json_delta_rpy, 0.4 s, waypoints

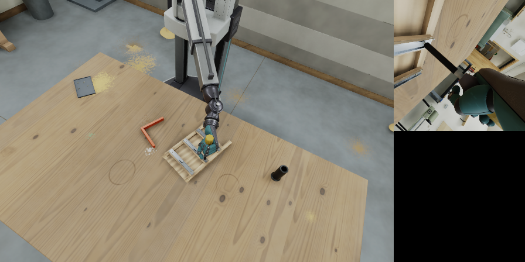R 752 473 144, 95 -30 -12, 27 94 -20, 0, tips 36 64 103, 19 31 74, 5 29 74, -9 26 68, -20 27 68. Base. Camera 1121 610 943, -50 -21 -84, -49 87 7

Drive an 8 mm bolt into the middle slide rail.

{"arm": {"position": {"x": -0.2, "y": -0.1, "z": 0.3}, "rotation": {"roll": 0.1, "pitch": 0.3, "yaw": 0.0}, "thumb": {"thumb_x": -1.7, "thumb_y": 2.1, "thumb_z": -0.8}, "index": {"index_x": 1.4, "index_y": -1.6, "index_z": -8.1}, "middle": {"middle_x": -0.3, "middle_y": 0.4, "middle_z": -0.3}, "ring": {"ring_x": -0.3, "ring_y": 1.1, "ring_z": -10.0}, "little": {"little_x": 2.9, "little_y": 0.0, "little_z": -16.0}}, "base": {"forward": 0.0, "left": -0.1, "turn_left": 0.0}}
